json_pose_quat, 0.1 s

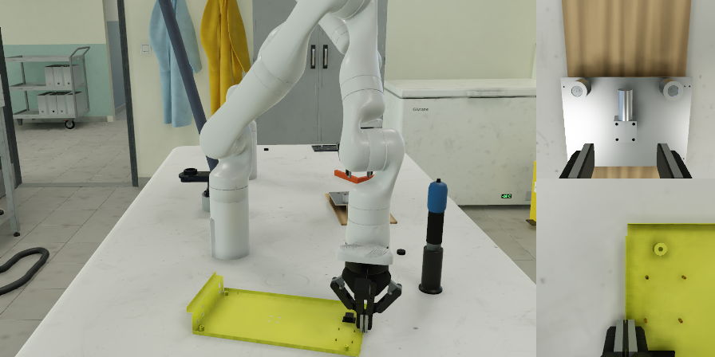R 325 -684 786, 0 0 -100, -97 24 0, 0. L 415 -4 876, 0 0 -100, -100 -7 0, 50. Camera 166 -1569 1303, -1 96 -28, 100 1 -1
{"right": {"position": [0.325, -0.684, 0.786], "rotation": [0.000, 0.615, -0.789, 0.000], "gripper": 0.000}, "left": {"position": [0.415, -0.004, 0.876], "rotation": [0.001, 0.732, -0.682, 0.001], "gripper": 0.050}}

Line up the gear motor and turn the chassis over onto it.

{"right": {"position": [0.325, -0.684, 0.785], "rotation": [-0.001, 0.613, -0.790, -0.002]}, "left": {"position": [0.415, -0.004, 0.854]}}
